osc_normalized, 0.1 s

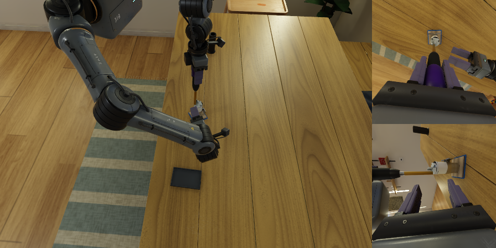R 437 -171 110, -46 83 -31, 38 -13 -92, 60. L 405 -93 246, 0 0 -100, 57 -82 0, 35. Base. Camera 617 -759 918, -21 54 -81, 93 36 0

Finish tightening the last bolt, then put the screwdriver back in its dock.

[0.000, 0.000, 0.000, 0.000, 0.000, 0.000, -0.27, 0.000, 0.000, 0.022, 0.000, 0.000, 0.000, 0.46, 0.000, 0.000, 0.000]
